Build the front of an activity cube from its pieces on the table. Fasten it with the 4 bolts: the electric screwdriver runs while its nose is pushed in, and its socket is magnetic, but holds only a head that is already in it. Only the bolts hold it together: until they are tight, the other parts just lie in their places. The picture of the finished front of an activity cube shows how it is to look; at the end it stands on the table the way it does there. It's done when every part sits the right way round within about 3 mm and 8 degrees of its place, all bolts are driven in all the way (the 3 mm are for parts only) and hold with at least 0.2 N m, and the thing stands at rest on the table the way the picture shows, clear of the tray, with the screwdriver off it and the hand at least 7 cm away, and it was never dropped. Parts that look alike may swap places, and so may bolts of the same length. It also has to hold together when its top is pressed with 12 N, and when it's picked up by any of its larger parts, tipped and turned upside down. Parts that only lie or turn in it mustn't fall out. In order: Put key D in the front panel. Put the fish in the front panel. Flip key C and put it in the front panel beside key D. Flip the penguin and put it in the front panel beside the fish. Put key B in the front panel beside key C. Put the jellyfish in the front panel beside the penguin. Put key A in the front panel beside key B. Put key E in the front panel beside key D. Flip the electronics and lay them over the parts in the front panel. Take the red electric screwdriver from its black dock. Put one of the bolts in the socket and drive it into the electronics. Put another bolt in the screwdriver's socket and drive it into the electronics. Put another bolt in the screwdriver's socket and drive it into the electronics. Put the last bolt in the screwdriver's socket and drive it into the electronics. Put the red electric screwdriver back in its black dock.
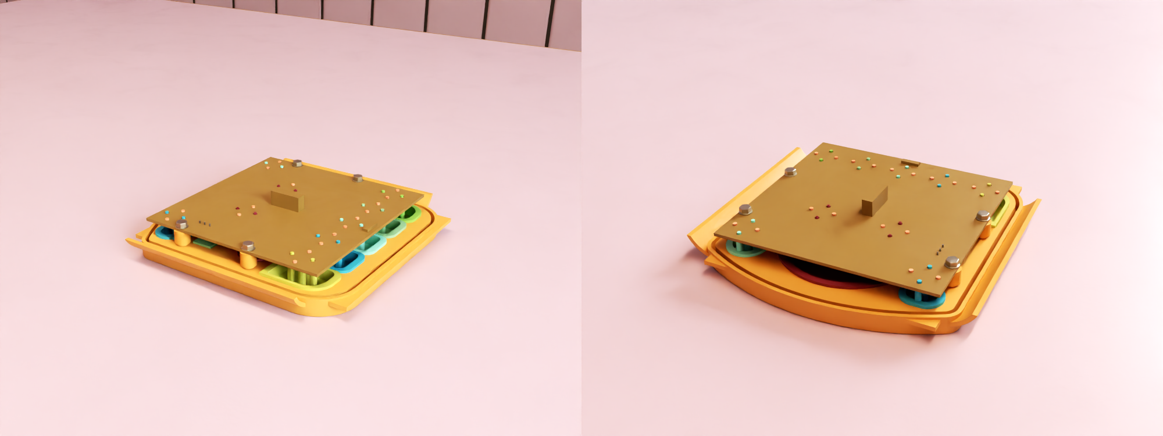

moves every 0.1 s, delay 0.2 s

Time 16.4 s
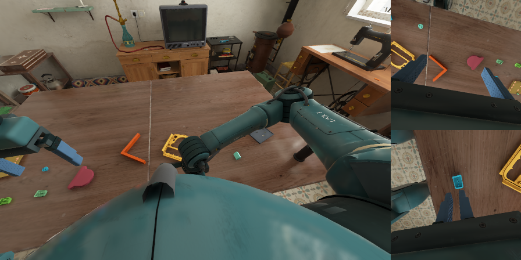C551 R498624290500600500466500594014e566559321 L417570281500600500402500480110e365533230

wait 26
R500503501
R499509502
R498516502
R498521503
R499522503
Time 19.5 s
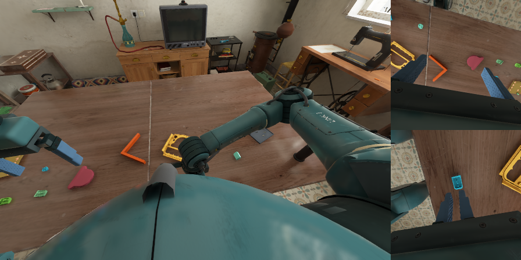C551 R498626290500600500466500594014e566559321 L417570281500600500402500480110e365533230

R499519502
R500515500
R500512500
R499509500
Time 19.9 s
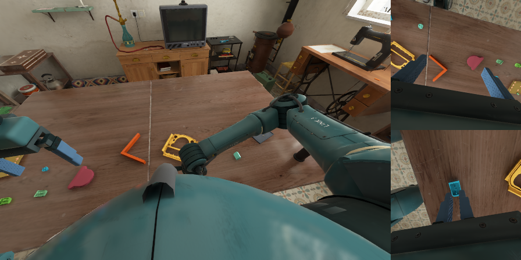C551 R497635291500600500466500594014e565564319 L417570281500600500402500480110e365533230

R499506500
R500503500
hold
hold
